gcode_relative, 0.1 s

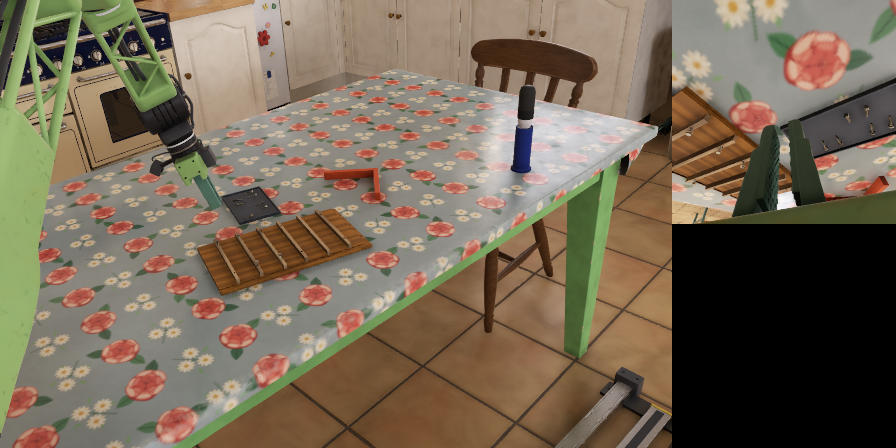R 951 25 44, 2 -30 -95, 97 23 -5, 12. Base. Camera -150 -360 633, 86 10 -50, 8 -99 -7

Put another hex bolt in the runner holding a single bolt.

G91 G1 X9.7 Y2.9 Z-1.0 A-3.8 B-1.3 C0.7 S12.0
